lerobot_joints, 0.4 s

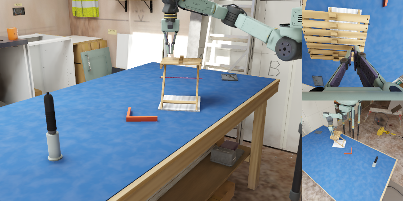R joints 22 108 -77 82 -74 104 -58, 739 197 251, 0 0 -100, 86 52 0, 5. Torso joints 621. Base. Camera -122 1554 529, 56 -77 -32, -81 -58 -1
{"j1.pos": 22.2, "j2.pos": 107.8, "j3.pos": -77.3, "j4.pos": 81.6, "j5.pos": -74.0, "j6.pos": 104.4, "j7.pos": -57.6, "grip.pos": 4, "t1.pos": 620.7, "forward.pos": 0.0, "left.pos": 0.0, "turn_left.pos": 0.0}

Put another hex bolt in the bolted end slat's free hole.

{"j1.pos": 12.6, "j2.pos": 107.9, "j3.pos": -79.0, "j4.pos": 75.1, "j5.pos": -75.8, "j6.pos": 105.2, "j7.pos": -68.5, "grip.pos": 0, "t1.pos": 620.7, "forward.pos": 0.1, "left.pos": 0.1, "turn_left.pos": 0.0}
